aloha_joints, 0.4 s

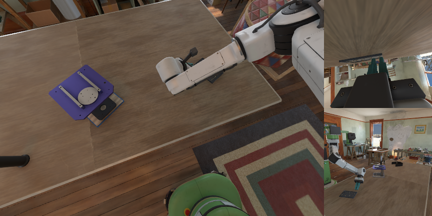R joints 37 82 -133 106 40 -101 -25, 841 -117 33, 32 -75 -58, 92 39 0, 10. Torso joints 390. Base. Head -20 68. Camera 495 176 525, 34 -13 -93, -34 -94 0
[0.649, 1.435, -2.330, 1.856, 0.692, -1.764, -0.441, 0.11, 0.390, 0.000, 0.000, 0.000, -0.350, 1.195]

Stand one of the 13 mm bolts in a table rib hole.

[0.677, 1.466, -2.352, 1.831, 0.685, -1.701, -0.470, 0.10, 0.387, 0.000, 0.000, 0.000, -0.352, 1.194]
